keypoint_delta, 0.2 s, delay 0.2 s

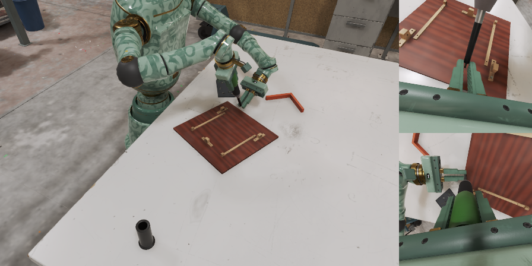R 130 582 916, 30 89 34, -38 43 -82, 36. L 188 732 980, -56 53 -63, -75 -1 66, 9. Base. Camera 792, 0 68 74, 100 0 0

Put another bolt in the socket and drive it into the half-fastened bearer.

R498495498486515473513484531 L503497505503500497496499503 B500500500
